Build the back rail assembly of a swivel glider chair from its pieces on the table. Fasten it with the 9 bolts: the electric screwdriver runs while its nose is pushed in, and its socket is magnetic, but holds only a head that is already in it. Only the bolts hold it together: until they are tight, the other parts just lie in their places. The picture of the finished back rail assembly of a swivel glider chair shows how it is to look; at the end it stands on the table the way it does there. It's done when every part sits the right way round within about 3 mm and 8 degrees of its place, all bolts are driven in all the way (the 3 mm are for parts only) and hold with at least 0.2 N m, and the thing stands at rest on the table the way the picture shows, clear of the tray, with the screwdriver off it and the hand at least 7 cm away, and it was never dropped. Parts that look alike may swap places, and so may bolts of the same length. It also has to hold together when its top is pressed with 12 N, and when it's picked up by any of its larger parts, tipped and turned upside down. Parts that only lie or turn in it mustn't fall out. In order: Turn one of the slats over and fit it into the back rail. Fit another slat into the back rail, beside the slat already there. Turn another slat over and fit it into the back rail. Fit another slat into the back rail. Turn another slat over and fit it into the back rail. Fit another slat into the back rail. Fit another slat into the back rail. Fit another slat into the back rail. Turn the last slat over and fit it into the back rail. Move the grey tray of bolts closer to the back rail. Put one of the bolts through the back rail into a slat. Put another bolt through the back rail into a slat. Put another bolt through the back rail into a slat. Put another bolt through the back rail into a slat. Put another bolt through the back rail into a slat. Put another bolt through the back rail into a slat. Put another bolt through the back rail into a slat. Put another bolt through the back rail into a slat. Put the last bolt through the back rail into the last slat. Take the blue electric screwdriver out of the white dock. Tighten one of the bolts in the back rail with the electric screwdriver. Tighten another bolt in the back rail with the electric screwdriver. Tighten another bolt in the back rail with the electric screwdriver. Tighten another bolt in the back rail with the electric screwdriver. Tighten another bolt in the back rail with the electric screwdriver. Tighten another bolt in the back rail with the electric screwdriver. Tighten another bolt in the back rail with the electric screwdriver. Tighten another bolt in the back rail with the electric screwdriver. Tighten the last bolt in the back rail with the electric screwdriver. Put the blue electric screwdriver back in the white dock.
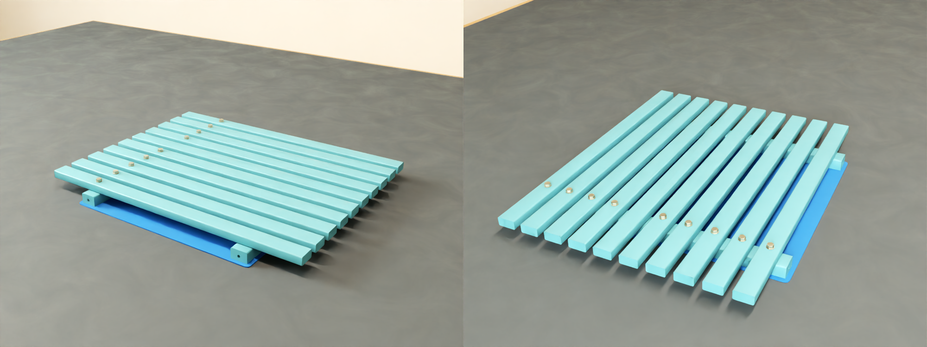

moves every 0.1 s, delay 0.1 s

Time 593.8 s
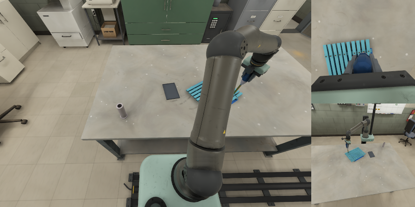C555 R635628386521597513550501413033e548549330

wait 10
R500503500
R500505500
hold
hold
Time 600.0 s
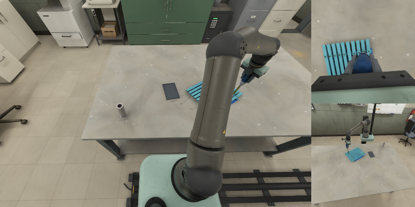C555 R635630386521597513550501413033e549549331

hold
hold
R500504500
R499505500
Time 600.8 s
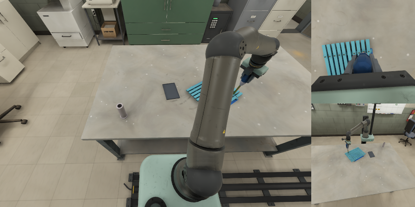C555 R635630386522597513550501413033e548549331

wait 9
R500503500
R500500500
R500496500
R500490500
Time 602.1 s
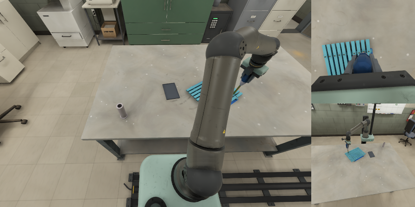C555 R635630386521597513550501413033e548549331

R499484502
R497483507
R495488513
R495493513
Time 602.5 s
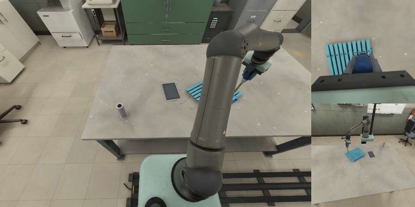C555 R635625387521597513550501413033e548548330

R496496510
R498498506
hold
hold
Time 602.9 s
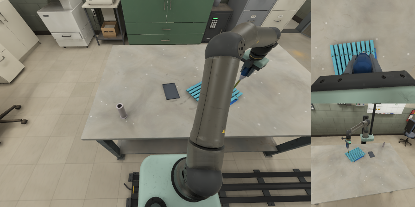C555 R633623391521597513550501413033e548550331

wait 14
R499500499
R497503497
R497505497
R498505498
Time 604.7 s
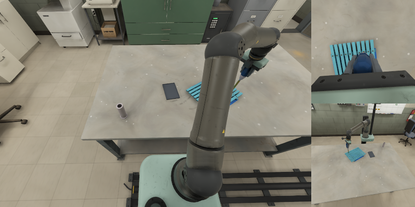C555 R633624391521597513550501413033e547549331

R499504500
R499503500
R500502500
R500501500
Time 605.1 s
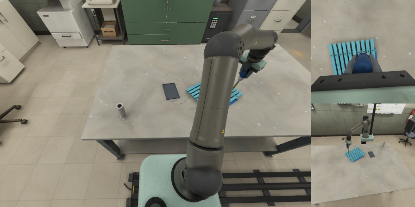C555 R632626391521597513550501413033e547550331

hold
R500500500
hold
R500501500
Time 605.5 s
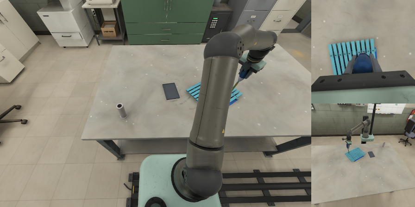C555 R632627391521597513550501413033e547550331

hold
R500501499
hold
R499500501
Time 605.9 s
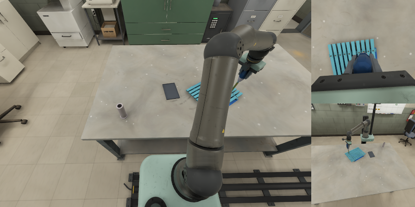C555 R632627391521597513550501413033e547550332

hold
R499500501
hold
R500502500
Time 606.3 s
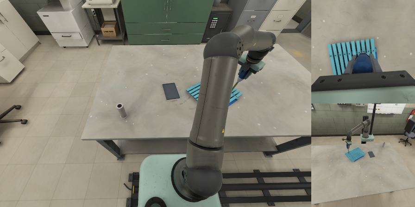C555 R632628391521597513550501413033e547550332

R500503500
R500504500
hold
hold
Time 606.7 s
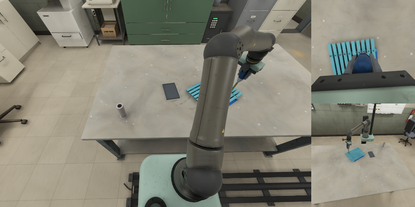C555 R632628391521597513550501413033e547550332

R500503500
hold
hold
hold
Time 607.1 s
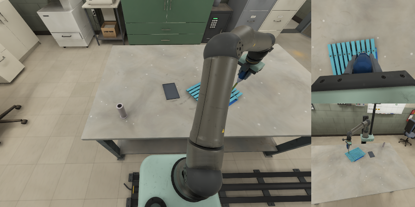C555 R632628391521597513550501413033e547550332

hold
hold
hold
hold
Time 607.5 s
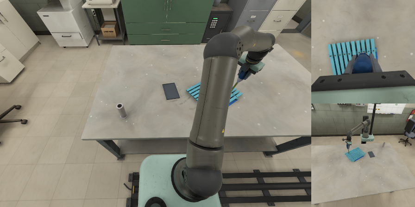C555 R632628391521597513550501413033e547550332

hold
hold
R500504500
R500505500
hold
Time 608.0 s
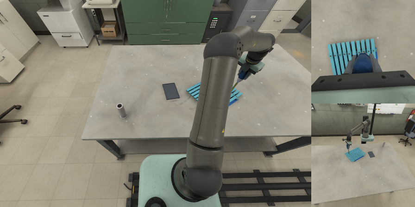C555 R632629391521597513550501413033e547550332

hold
hold
R499504500
hold
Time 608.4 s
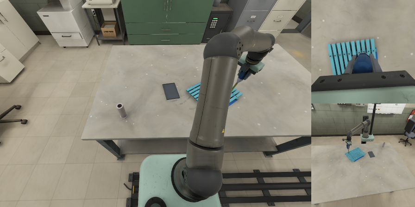C555 R632629391521597513550501413033e547550332

hold
hold
R500505500
hold
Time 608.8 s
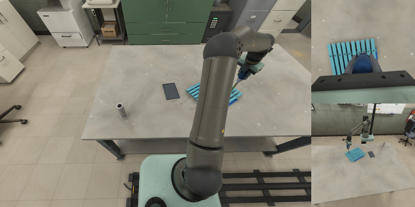C555 R632629391522597513550501413033e547550332

hold
hold
hold
hold
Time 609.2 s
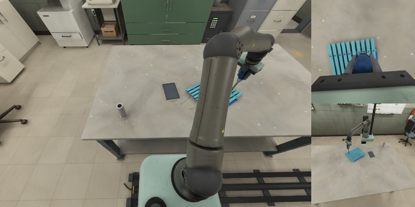C555 R632629391522597513550501413033e547550332

hold
hold
R499505500
hold
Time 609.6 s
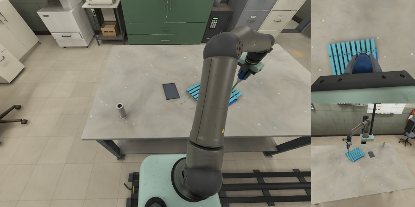C555 R632629391522597513550501413033e547550332

R500504500
hold
hold
hold
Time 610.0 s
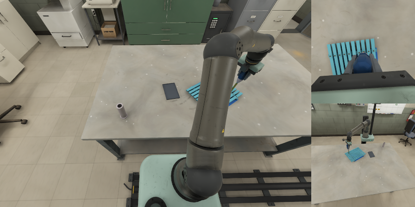C555 R632629391521597513550501413033e547550332

hold
R500504501
hold
R500505500
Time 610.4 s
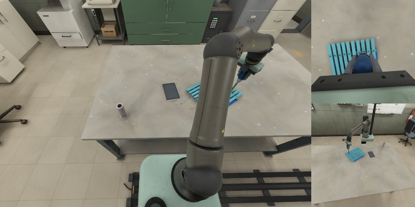C555 R632629391521597513550501413033e547551332

hold
hold
hold
hold
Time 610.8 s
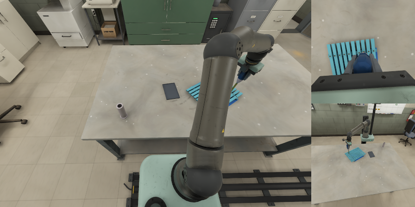C555 R632630391521597513550501413033e547551332

hold
hold
R500505500
hold
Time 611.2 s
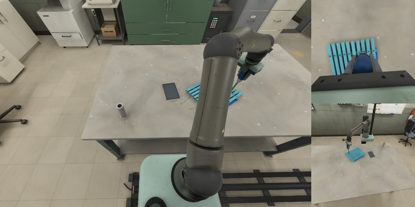C555 R632630391521597513550501413033e547551332

hold
hold
hold
hold
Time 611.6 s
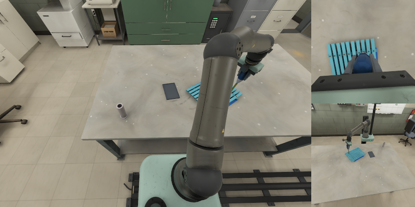C555 R632630391521597513550501413033e548551332

hold
hold
R499504500
hold
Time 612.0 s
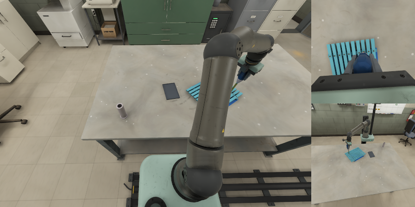C555 R632630391521597513550501413033e548551332

hold
hold
hold
hold
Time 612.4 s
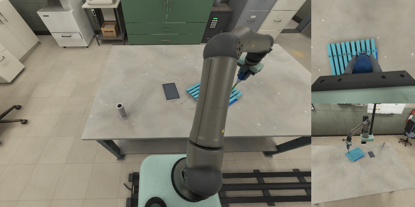C555 R632630391521597513550501414033e547551332

R500504500
hold
hold
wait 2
R500501500
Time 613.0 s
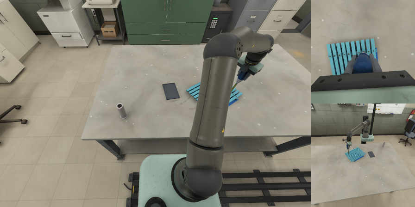C555 R632630391521597513550501413033e547551332

R500498500
R499492501
R499485502
R497482507
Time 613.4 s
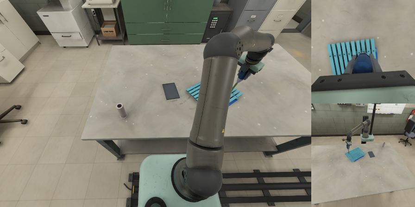C555 R632628391521597513550500413033e547550332

R495487511
R495493514
R496496511
R498498506
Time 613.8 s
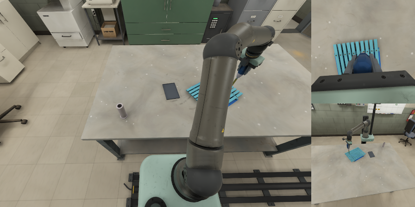C555 R630623396521597513550501413033e547551332

hold
R499499500
hold
R500499500
hold
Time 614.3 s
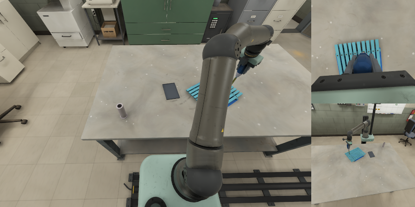C555 R629623397521597513550501413033e547551333

hold
hold
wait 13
Re498503503
R498501498
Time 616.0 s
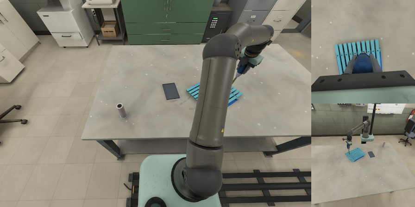C555 R630623397521597513550501413033e547551333

R497504496
R498505496
R499505498
R500504500
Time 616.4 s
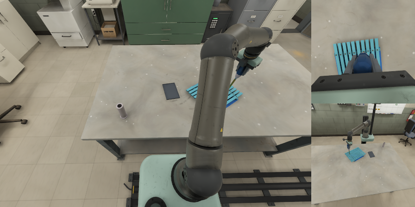C555 R629625396521597513550501413033e546552333

R500502500
R500501500
hold
R500500500
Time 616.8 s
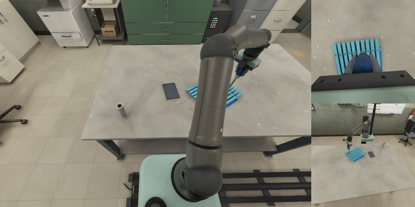C555 R629626396521597513550501413033e546552334

R500500500
R500501500
hold
R500500499
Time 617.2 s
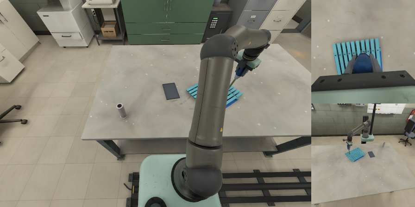C555 R629627396521597513550501413033e546552334

R500500499
R499500500
R499500501
R499500501
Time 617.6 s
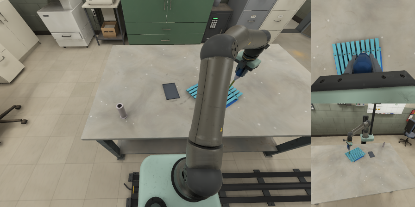C555 R629627396521597513550501413033e546552334

hold
R500501500
R500503500
R500504500
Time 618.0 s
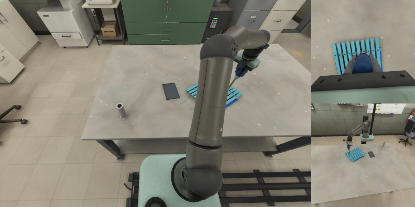C555 R629628396521597513550501413033e546552334

R500504501
R500504500
hold
hold
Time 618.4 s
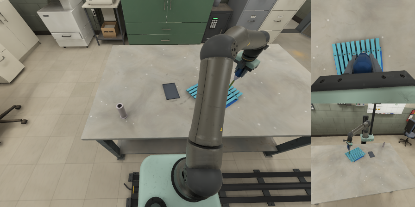C555 R629628396521597513550501413033e546553334

hold
hold
hold
hold
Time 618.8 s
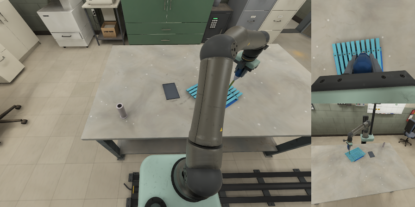C555 R629628396521597513550501413033e546553334

hold
hold
hold
hold
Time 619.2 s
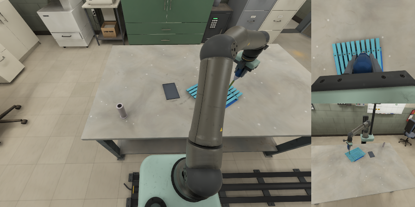C555 R629628396521597513550501413033e546553334

hold
hold
R500504500
R500505500
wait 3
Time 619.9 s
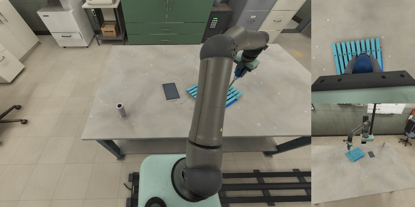C555 R629629396521597513550501413033e546553334

R501504500
hold
R501505499
hold
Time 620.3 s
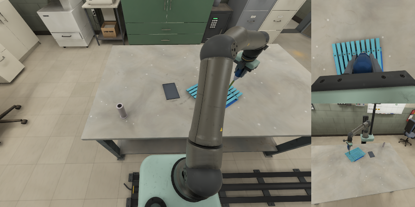C555 R629629396521597513550501413033e546553334

hold
hold
R500504500
hold
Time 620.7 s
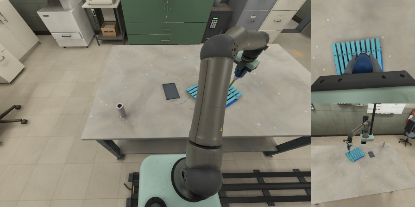C555 R629629396521597513550501413033e546553334

hold
hold
hold
hold
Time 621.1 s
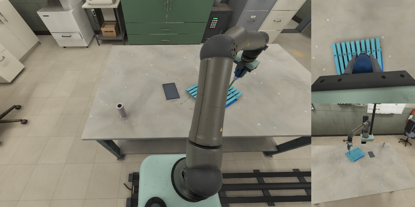C555 R629629396521597513550501413033e546553334

hold
R500504500
hold
hold
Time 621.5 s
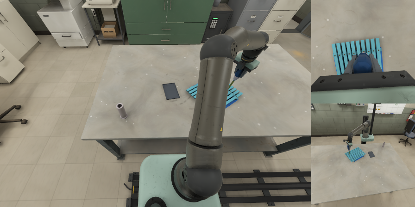C555 R629629396521597513550501413033e546553334

hold
hold
R501504500
hold
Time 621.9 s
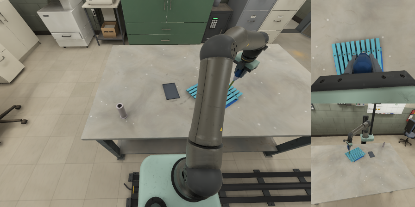C555 R629629396521597513550501413033e546553334

R500504500
R500504500
hold
hold
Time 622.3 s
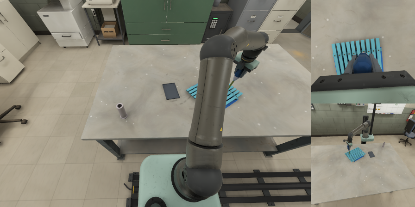C555 R629630396521597513550501413033e546553334

R500505500
hold
hold
hold
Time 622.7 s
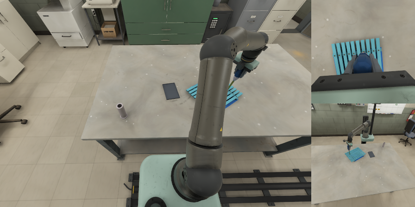C555 R629630396521597513550501413033e546553335

hold
hold
hold
hold
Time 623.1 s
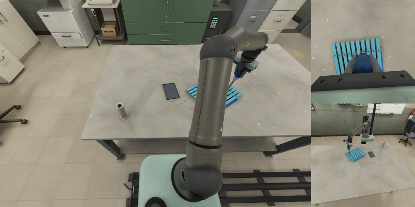C555 R629630396521597513550501413033e546553335

hold
hold
hold
hold
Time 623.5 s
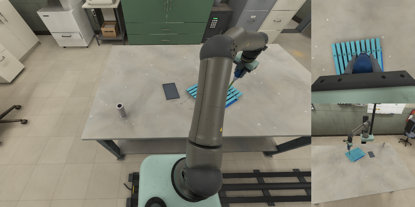C555 R629630396521597513550501413033e546553335

hold
hold
hold
hold
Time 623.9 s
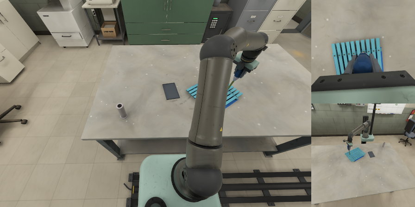C555 R629630396521597513550501413033e546553335

hold
hold
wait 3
R500502500
R500499500
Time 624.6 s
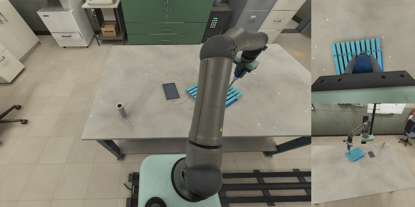C555 R629630396521597513550501413033e546553335

R500495500
R499489501
R498483504
R495484510
